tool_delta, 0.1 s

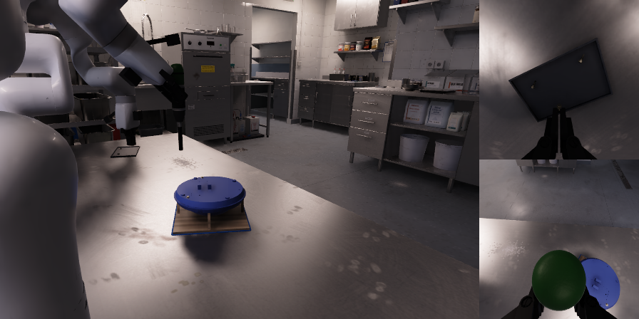R -163 60 735, 55 70 45, 63 0 -78, 33. L -444 284 1162, 2 100 -1, 22 0 98, 2. Camera 343, 0 30 95, 100 -1 0

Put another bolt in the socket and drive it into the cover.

R501487494504500496467 L481485498501500531499
